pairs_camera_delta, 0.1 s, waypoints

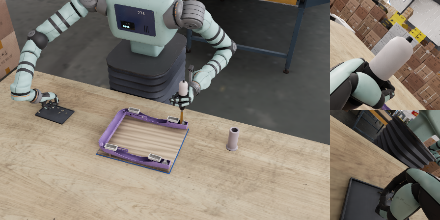R -507 -10 1738, 8 68 73, 80 -47 36, 0, tips 14 32 90, 16 43 92, 6 37 53. L 29 -37 1529, -92 24 -31, -39 -62 68, 0, tips 13 -32 102, 17 -37 103, 3 -36 101. Base. Camera 1132, 1 -77 -64

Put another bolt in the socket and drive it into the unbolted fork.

R: position x=+3 y=-1 z=-2 rotation rx=+0.2 ry=+0.0 rz=+0.2 thumb thumb_x=+2 thumb_y=+13 thumb_z=-7 index index_x=+3 index_y=-11 index_z=-8 middle middle_x=+0 middle_y=+0 middle_z=+0 | L: position x=+1 y=-2 z=-3 rotation rx=+0.1 ry=-0.3 rz=+0.4 thumb thumb_x=+5 thumb_y=-17 thumb_z=-7 index index_x=-3 index_y=+21 index_z=-14 middle middle_x=+0 middle_y=+0 middle_z=+0 | base forward=+1 left=+0 turn_left=+0.0
